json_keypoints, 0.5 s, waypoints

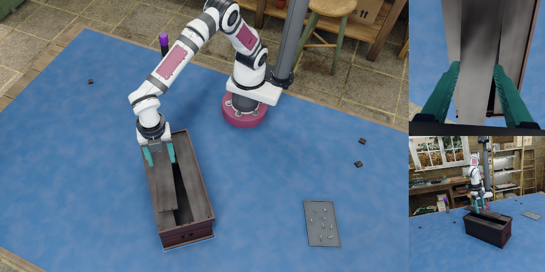R 427 -100 215, 1 7 -100, -57 82 5, 49. Camera 835 221 1068, -51 -24 -82, -42 91 0
{"arm": {"points": [425.9, -107.7, 335.2, 446.1, -127.7, 213.6, 407.0, -71.4, 217.2]}}

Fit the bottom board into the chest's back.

{"arm": {"points": [430.4, -75.0, 302.1, 449.4, -87.4, 180.6, 411.4, -42.8, 184.3]}}
